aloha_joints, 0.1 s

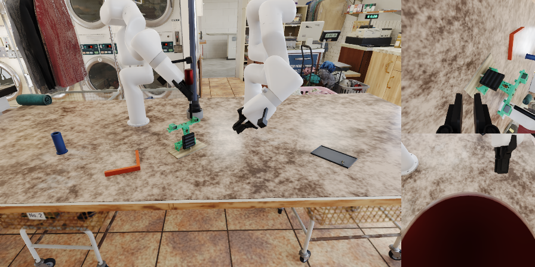R joints 20 -26 14 145 56 48 92, 346 -14 265, 2 65 -76, 100 -4 0, 30. L joints -125 0 124 140 57 57 -37, 454 197 142, 1 -71 -70, 6 -70 71, 14. Camera 1271 55 525, -89 -2 -45, 0 100 -3
[-2.188, 0.001, 2.170, 2.440, 1.000, 1.004, -0.645, 0.15, 0.352, -0.459, 0.248, 2.539, 0.978, 0.835, 1.600, 0.33]

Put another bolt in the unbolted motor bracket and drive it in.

[-2.323, -0.062, 2.225, 2.376, 0.883, 1.056, -0.347, 0.15, 0.351, -0.461, 0.247, 2.538, 0.977, 0.838, 1.601, 0.00]
